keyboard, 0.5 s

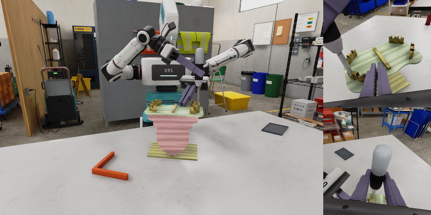R 153 86 804, 82 55 -15, -18 0 -98, 32. L 90 214 831, -44 49 -76, -86 0 50, 4. Base. Camera 409, 0 27 96, 100 0 0

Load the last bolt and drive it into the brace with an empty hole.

R> a1 r15 x32 L> z3
